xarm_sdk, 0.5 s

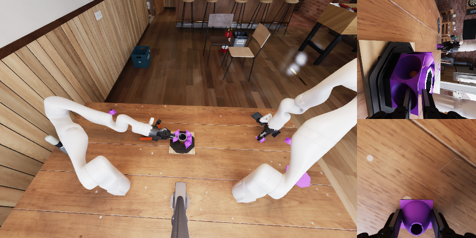R 409 -554 24, 0 0 -100, 55 -83 0, 45. L 352 71 78, 0 -92 -40, -3 -40 92, 16. Camera -85 4 819, 62 3 -79, 5 -100 0
right.set_servo_cartesian([409.5, -554.1, 23.8, 179.9, 0.0, 33.6])
right.set_gripper_position(450)
left.set_servo_cartesian([351.6, 70.9, 77.9, 113.6, -1.3, -0.7])
left.set_gripper_position(159)

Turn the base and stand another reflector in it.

right.set_servo_cartesian([408.4, -553.7, 21.3, 180.0, 0.1, 33.6])
right.set_gripper_position(403)
left.set_servo_cartesian([355.2, 95.5, 89.2, 114.1, -1.5, -0.9])
left.set_gripper_position(209)
